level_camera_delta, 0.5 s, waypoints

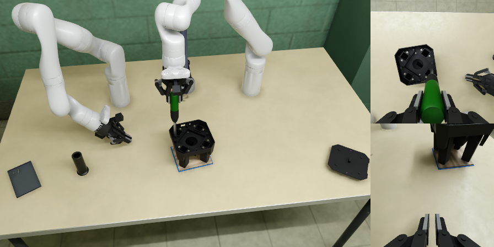R -258 1061 910, 68 72 8, 11 0 -99, 10. L -44 794 874, -2 100 -2, -99 -2 -12, 31. Camera 1121, 0 73 68, 100 1 0

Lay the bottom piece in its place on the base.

R500500500500500500500 L499499500500499501490
